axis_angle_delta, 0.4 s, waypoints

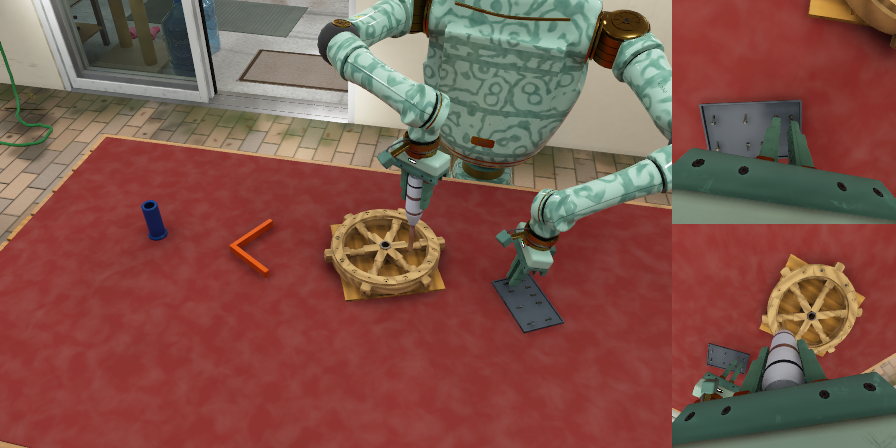R 544 -70 238, 0 1 -100, -34 -94 -1, 37. L 493 161 39, 6 -18 -98, -92 -40 2, 12. Base. Camera 1419 131 985, -67 -29 -68, -39 92 -1

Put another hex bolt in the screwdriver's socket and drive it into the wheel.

right position: 5.1 -7.5 -1.1; rotation: -0.45 -0.80 -0.41 0.2; gripper: 2.7
left position: 0.6 1.2 0.0; rotation: 0.75 0.40 0.53 20.3
